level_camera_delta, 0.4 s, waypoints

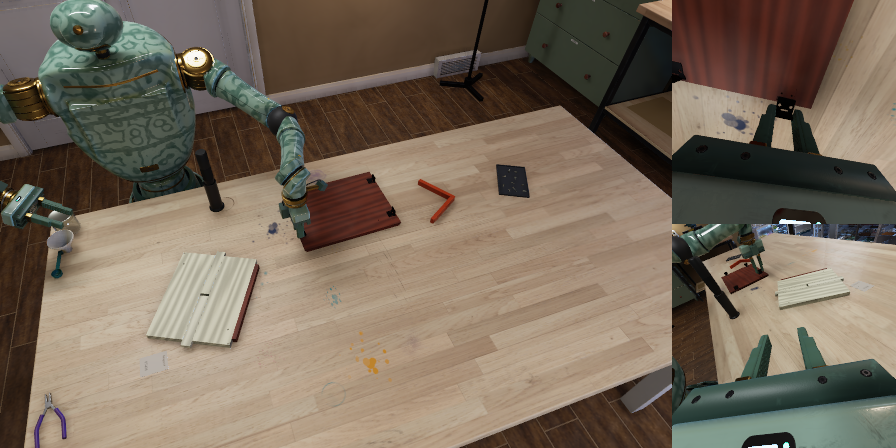R -740 865 809, 92 38 -10, -11 0 -99, 38. L -122 976 855, 0 100 0, 35 0 -94, 23. Base. Camera 1030, -1 74 67, 100 1 0

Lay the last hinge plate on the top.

R500500500500500500500 L501503501503500500477
